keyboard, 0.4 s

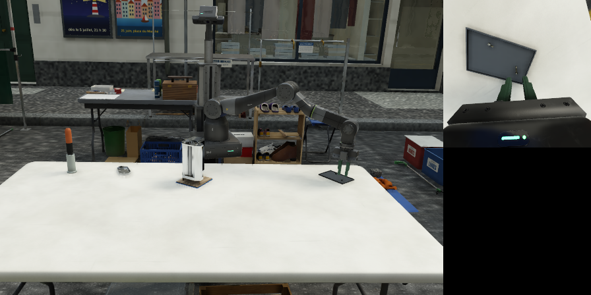R 607 711 1828, -5 100 -7, 86 1 -51, 23. Base. Camera 1518, 1 31 95, 100 -2 0

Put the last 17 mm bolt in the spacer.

> a2 f6 s2 x10
